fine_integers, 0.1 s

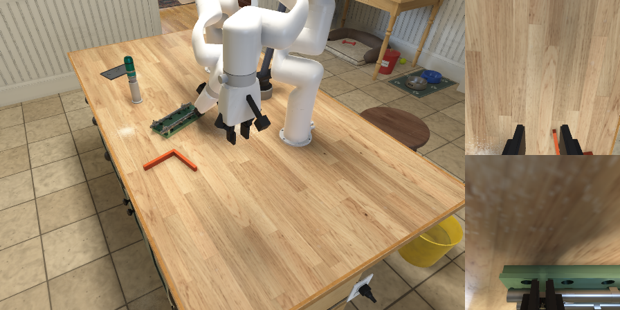R 334 53 52, 21 -52 -83, 93 37 0, 6. L 423 501 269, 0 0 -100, 100 7 0, 34. Camera 769 1074 771, -38 -65 -66, -87 50 0
33418,5325,5247,14613,21626,-4493,605,42293,50054,26938,21353,22973,9,3429

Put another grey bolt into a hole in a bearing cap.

33417,5323,5347,14617,21622,-4478,2105,42293,50054,26941,21352,22974,8,3428
